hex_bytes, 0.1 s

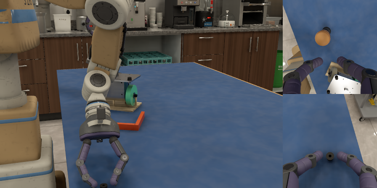R -83 357 580, 14 69 -71, -98 0 -19, 26, tips 0 -21 146, 0 21 146. L -195 109 1389, 1 100 0, 99 -1 10, 26, tips 0 22 146, 0 -21 147. Base. Camera 1139, 0 27 96, 100 0 0

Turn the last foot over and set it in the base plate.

7FB7FB804800800800CB1800800800800800800800800800800800800C9D800800800800800800800800800
